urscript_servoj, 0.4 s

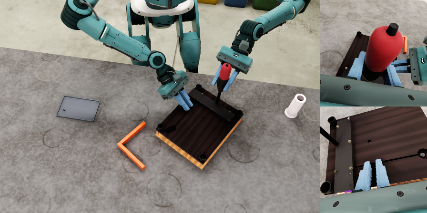R joints 105 22 -122 100 -130 26 66, 545 25 826, 52 51 -68, 70 -71 0, 11. L joints 81 56 -76 113 -114 41 24, 554 125 952, 66 -56 -51, -65 -76 -1, 34. Torso joints 268. Base. Camera 1181 -144 1830, -54 6 -84, 10 100 0
servoj([1.8252, 0.3781, -2.1368, 1.7481, -2.2630, 0.4610, 1.1468]) # right
rq_move(229) # right
servoj([1.4107, 0.9826, -1.3258, 1.9771, -1.9810, 0.7125, 0.4157]) # left
rq_move(177) # left
set_torso([0.268])
set_base([0.000, 0.000, 0.0000])

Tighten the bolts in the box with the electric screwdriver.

servoj([1.8742, 0.3801, -2.1497, 1.7689, -2.1974, 0.4639, 1.1211]) # right
servoj([1.5392, 0.9721, -1.3660, 1.9550, -1.9140, 0.7663, 0.4457]) # left
rq_move(232) # left
set_torso([0.257])
set_base([0.000, 0.000, -0.0001])
